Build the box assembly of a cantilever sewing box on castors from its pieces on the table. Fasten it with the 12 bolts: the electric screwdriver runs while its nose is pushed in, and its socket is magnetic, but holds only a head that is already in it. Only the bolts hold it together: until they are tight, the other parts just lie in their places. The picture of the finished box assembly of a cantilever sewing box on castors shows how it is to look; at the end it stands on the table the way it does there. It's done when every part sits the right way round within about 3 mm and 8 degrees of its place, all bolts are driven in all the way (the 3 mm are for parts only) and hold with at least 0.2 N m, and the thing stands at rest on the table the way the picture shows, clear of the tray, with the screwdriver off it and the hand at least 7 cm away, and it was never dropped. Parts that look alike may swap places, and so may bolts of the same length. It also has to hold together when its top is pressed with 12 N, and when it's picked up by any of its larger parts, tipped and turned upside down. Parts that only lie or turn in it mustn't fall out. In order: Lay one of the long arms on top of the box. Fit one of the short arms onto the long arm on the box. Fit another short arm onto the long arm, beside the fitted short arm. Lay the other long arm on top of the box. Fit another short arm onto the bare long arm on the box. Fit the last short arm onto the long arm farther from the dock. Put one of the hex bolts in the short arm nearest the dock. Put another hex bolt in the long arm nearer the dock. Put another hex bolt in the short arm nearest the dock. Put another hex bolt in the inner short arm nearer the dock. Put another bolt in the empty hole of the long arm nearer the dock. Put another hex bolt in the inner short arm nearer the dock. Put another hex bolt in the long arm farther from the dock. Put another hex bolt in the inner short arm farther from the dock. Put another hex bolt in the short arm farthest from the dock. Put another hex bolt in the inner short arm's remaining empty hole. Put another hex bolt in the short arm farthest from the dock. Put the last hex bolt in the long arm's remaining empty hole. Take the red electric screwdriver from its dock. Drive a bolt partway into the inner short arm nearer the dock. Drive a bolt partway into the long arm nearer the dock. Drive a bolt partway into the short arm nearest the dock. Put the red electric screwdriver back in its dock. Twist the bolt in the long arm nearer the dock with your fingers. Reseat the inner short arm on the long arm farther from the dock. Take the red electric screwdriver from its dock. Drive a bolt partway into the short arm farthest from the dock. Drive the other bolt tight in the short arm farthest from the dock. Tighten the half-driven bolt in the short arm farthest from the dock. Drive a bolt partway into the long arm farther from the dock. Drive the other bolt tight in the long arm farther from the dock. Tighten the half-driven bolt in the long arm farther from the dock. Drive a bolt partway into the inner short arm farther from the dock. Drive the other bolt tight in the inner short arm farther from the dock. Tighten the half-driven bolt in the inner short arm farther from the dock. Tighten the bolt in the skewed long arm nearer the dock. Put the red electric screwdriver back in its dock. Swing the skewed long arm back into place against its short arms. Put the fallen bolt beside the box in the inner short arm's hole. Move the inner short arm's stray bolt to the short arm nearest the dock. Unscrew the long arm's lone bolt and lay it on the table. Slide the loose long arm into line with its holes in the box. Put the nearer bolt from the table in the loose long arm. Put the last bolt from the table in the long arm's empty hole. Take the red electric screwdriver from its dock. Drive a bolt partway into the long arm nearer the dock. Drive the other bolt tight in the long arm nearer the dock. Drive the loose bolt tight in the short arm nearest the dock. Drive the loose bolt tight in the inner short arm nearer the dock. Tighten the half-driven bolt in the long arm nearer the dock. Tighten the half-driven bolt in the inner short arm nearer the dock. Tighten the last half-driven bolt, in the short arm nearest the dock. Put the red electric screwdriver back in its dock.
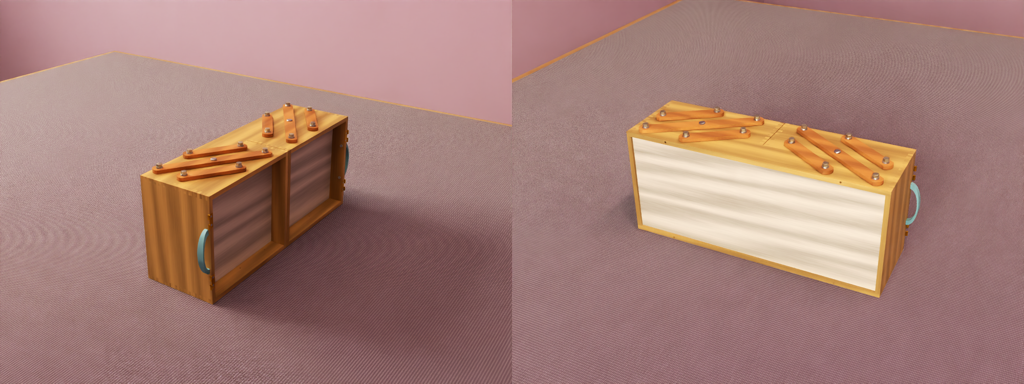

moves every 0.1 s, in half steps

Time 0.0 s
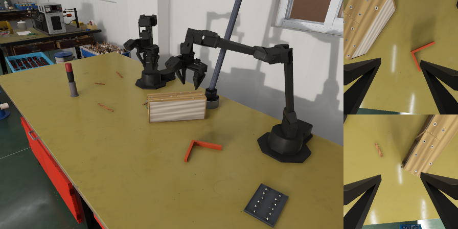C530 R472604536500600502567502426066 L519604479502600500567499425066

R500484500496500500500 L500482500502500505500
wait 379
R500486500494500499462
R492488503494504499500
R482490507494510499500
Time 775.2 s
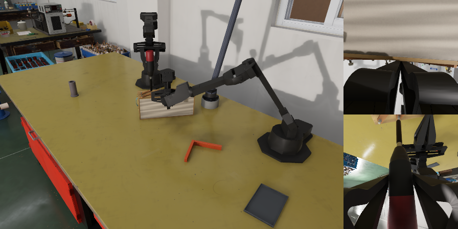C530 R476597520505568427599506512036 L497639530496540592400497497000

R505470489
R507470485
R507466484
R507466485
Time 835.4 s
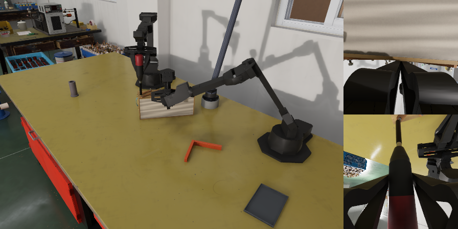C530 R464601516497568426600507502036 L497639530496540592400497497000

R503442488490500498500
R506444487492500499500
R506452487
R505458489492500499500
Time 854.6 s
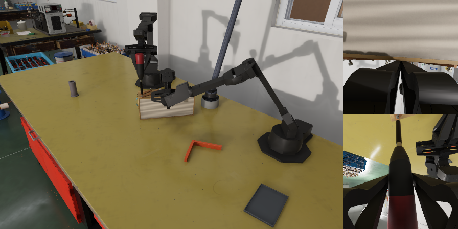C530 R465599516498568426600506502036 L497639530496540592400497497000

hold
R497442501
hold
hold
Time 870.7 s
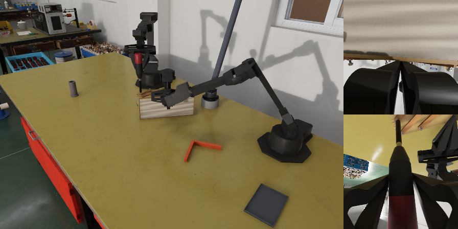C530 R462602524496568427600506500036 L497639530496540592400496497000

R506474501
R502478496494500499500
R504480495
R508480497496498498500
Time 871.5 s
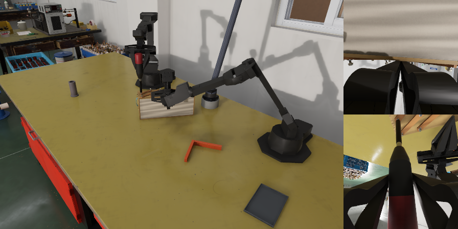C530 R463602525497569428600505500036 L497639530496540592400496497000

R496472500
R494472495
R494472493491502500500
hold
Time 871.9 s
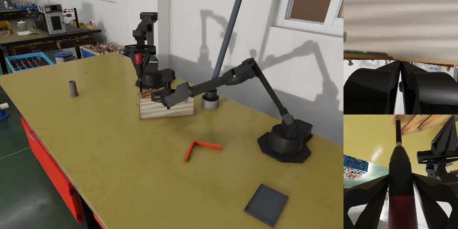C530 R463602525497569428600505500036 L497639530496540592400496497000

R497472492
R504472491492500499500
R506474492
R508474492494498499500
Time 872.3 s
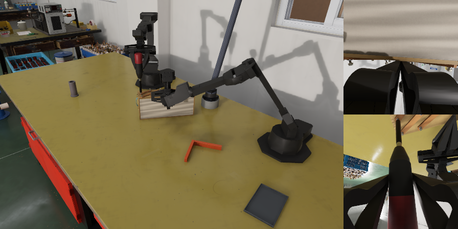C530 R462602524496568427600505500036 L497639530496540592400496497000

R508474497
R508474501
R505474504
R500474504493500501500
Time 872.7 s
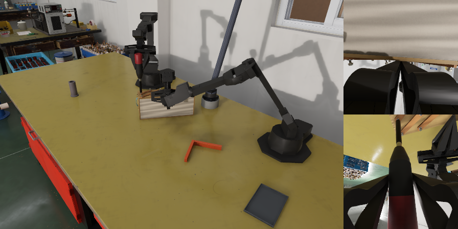C530 R462602524496569427600505500036 L497639530496540592400496497000

R499476502
R496478498
R497478497494500499500
hold
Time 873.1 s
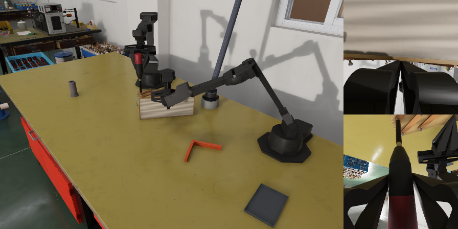C530 R462602524496569427600505500036 L497639530496540592400496497000

hold
hold
hold
hold
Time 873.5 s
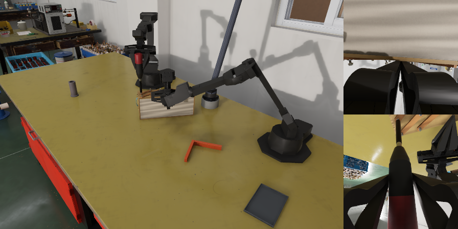C530 R462602524497569427600505500036 L497639530496540592400496497000

hold
hold
hold
hold
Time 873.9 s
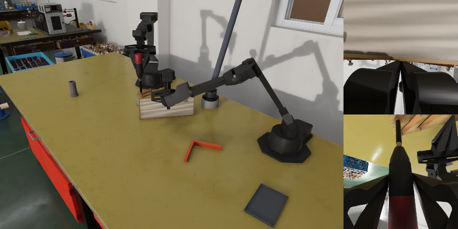C530 R462602524497569427600505500036 L497639530496540592400496497000

hold
hold
hold
hold
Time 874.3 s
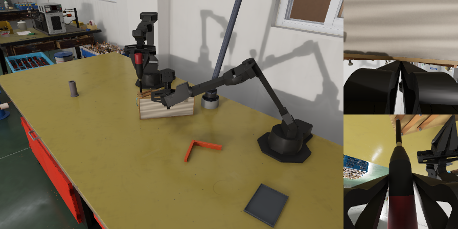C530 R462602524497569427600505500036 L497639530496540592400496497000

hold
hold
hold
hold
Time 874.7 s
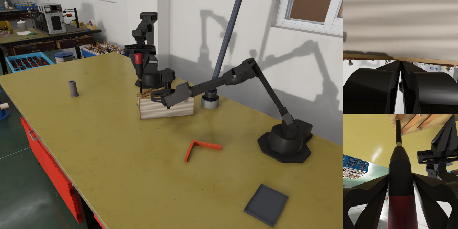C530 R462602524497569427600505500036 L497639530496540592400496497000

hold
hold
hold
hold
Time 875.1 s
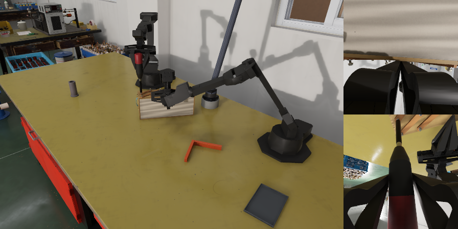C530 R462602524497569427600505500036 L497639530496540592400496497000

hold
hold
hold
hold
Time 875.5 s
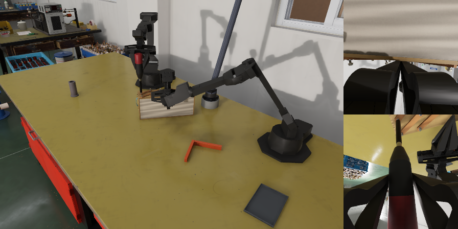C530 R462602524497569427600505500036 L497639530496540592400496497000

hold
hold
hold
hold
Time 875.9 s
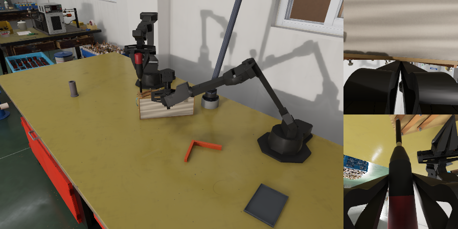C530 R462602524497569427600505500036 L497639530496540592400496497000

hold
hold
hold
R497478497
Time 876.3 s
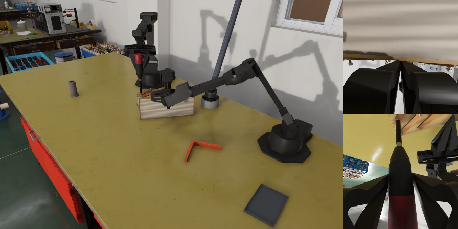C530 R462602524497569427600505500036 L497639530496540592400496497000

R501478494
R507476490493498501500
R509478491
R510480493494498499500
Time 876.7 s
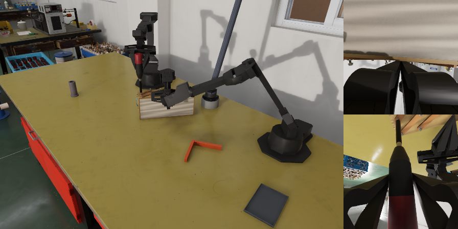C530 R462602524497569427600505500036 L497639530496540592400496497000

R510482493
hold
R503482493
R497480492494500499500
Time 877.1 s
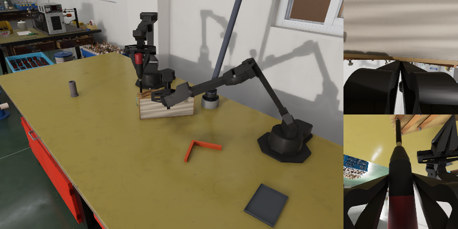C530 R463602524497569427600505500036 L497639530496540592400496497000

R494480493494502499500
R492478494
hold
hold
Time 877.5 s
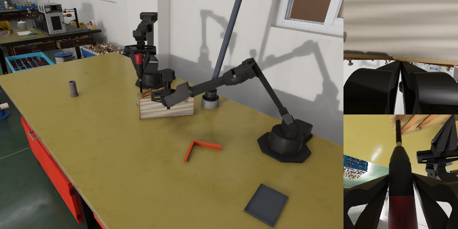C530 R463602524497569427600505501036 L497639530496540592400496497000

R494480495
R500480496496500500500
R502480495
hold
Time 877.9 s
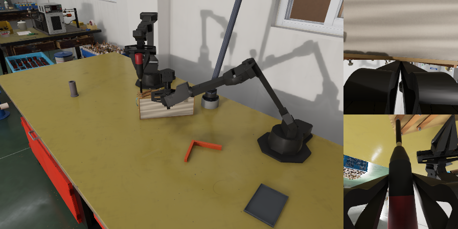C530 R463602524497569427600505500036 L497639530496540592400496497000

hold
hold
hold
hold
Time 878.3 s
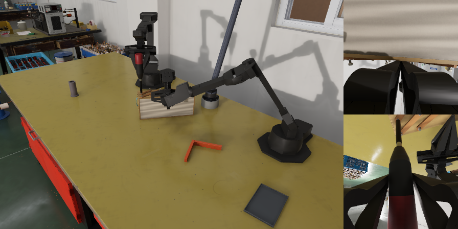C530 R463602524497569427600505500036 L497639530496540592400496497000

hold
hold
hold
hold
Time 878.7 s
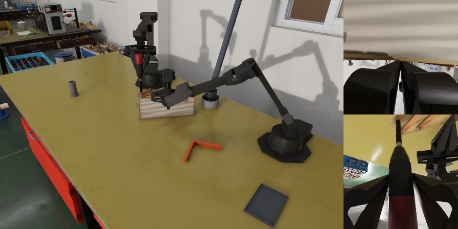C530 R463602524497569427600505500036 L497639530496540592400496497000

hold
hold
hold
hold
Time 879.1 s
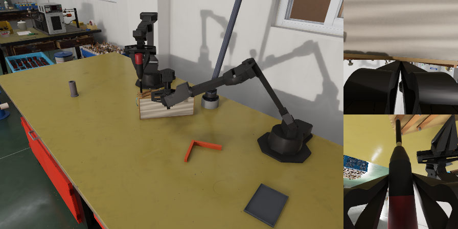C530 R463602524497569427600505500036 L497639530496540592400496497000

hold
hold
hold
hold
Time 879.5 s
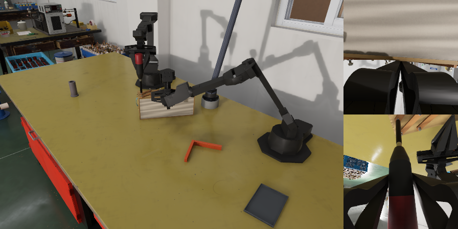C530 R463602524497569427600505500036 L497639530496540592400496497000

hold
hold
hold
hold
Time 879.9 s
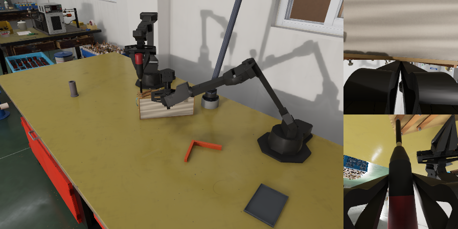C530 R463602524497569427600505500036 L497639530496540592400496497000

hold
hold
hold
hold
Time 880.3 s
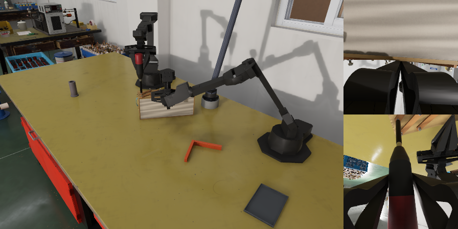C530 R463602524497569427600505500036 L497639530496540592400496497000

hold
hold
hold
hold
